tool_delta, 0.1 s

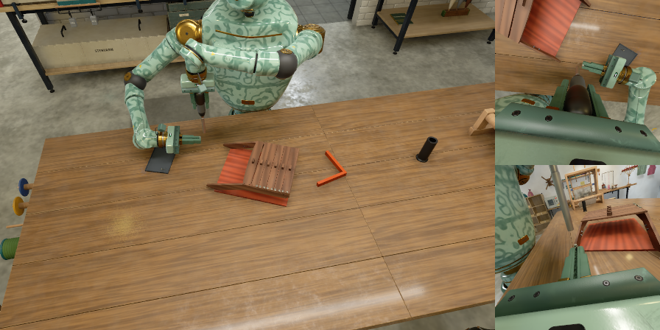R -196 988 959, 99 9 7, 7 0 -100, 2. L -167 812 965, 0 100 0, -100 0 -8, 34. Base. Camera 1068, 0 77 64, 100 0 0

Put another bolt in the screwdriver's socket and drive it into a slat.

R499499515500500500503 L493505510500500500466 B500500500
